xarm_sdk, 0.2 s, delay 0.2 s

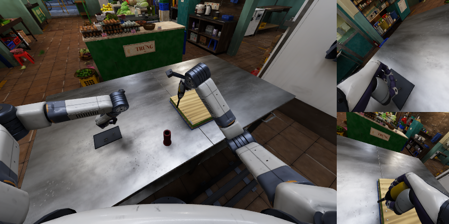R 626 -69 200, 9 17 -98, 99 -10 8, 27, tips 15 24 124, 24 65 125, 5 66 125, -10 43 56, -22 42 51. L 502 328 79, 4 6 -100, 4 -100 -5, 0, tips 18 -41 106, 19 -54 107, 7 -45 64, -10 -42 58, -22 -41 52. Base. Head 0 48. Camera 129 0 597, 67 0 -74, 0 -100 0
right.set_servo_cartesian([626.3, -68.7, 200.1, 175.5, -10.3, 85.0])
right.set_gripper_position(239)
right.move_thumb(15.3, 23.9, 124.1)
right.move_index(23.8, 65.3, 125.3)
right.move_middle(5.4, 66.5, 125.3)
right.move_ring(-10.1, 43.5, 55.8)
right.move_little(-21.6, 41.6, 51.0)
left.set_servo_cartesian([501.6, 327.8, 79.3, -176.9, -2.4, 2.1])
left.set_gripper_position(0)
left.move_thumb(18.2, -40.6, 105.7)
left.move_index(19.5, -53.5, 107.3)
left.move_middle(6.6, -44.8, 64.1)
left.move_ring(-10.4, -41.9, 57.8)
left.move_little(-21.7, -41.2, 52.5)
base.move(0.0, 0.0, 0.0)
head.move(0.0, 47.9)

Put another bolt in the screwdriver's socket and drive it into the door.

right.set_servo_cartesian([618.1, -57.0, 207.2, 173.9, -13.6, 87.2])
right.set_gripper_position(104)
right.move_thumb(17.7, 52.9, 114.1)
right.move_index(22.5, 52.4, 121.2)
right.move_middle(6.2, 54.4, 120.3)
right.move_ring(-10.2, 43.6, 55.6)
right.move_little(-20.9, 40.8, 51.8)
left.set_servo_cartesian([507.4, 317.9, 87.7, -176.7, -3.7, -8.6])
left.set_gripper_position(2)
left.move_thumb(18.9, -43.5, 104.5)
left.move_index(20.0, -50.4, 105.3)
left.move_middle(6.6, -44.9, 64.0)
left.move_ring(-10.6, -42.1, 57.6)
left.move_little(-21.3, -41.2, 52.5)
base.move(0.1, -0.1, 0.0)
